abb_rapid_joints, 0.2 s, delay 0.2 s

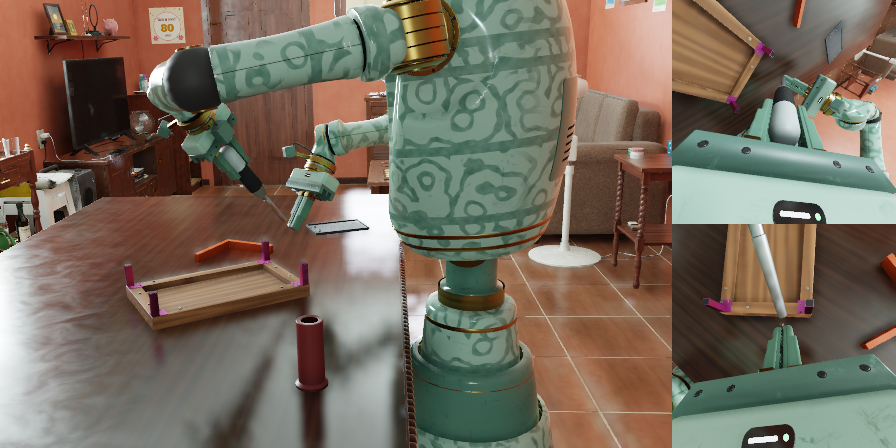R joints 43 41 -71 116 63 -63 -160, 395 -56 104, 23 53 -81, 91 -41 -1, 2. L joints 84 37 -88 92 139 -78 55, 455 68 250, -24 -60 -77, -12 -76 63, 32. Torso joints 370. Base. Camera -227 1250 483, 36 -90 -26, -93 -37 -3
T_ROB_R: MoveAbsJ [42.8,40.9,-70.7,115.9,63.5,-63.5,-159.9], vmax, fine, tool0;
T_ROB_R: g_MoveTo 1.7;
T_ROB_L: MoveAbsJ [83.9,37.4,-87.8,91.6,139.2,-78.2,55.1], vmax, fine, tool0;
T_ROB_L: g_MoveTo 32.0;
Set_torso [369.6];
Set_base [0.0,0.0,0.0];

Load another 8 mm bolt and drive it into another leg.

T_ROB_R: MoveAbsJ [42.9,40.9,-70.7,115.9,63.5,-63.6,-159.9], vmax, fine, tool0;
T_ROB_R: g_MoveTo 0.3;
T_ROB_L: MoveAbsJ [83.0,37.6,-87.9,92.9,137.9,-76.8,55.2], vmax, fine, tool0;
T_ROB_L: g_MoveTo 22.6;
Set_base [0.0,-0.1,0.0];
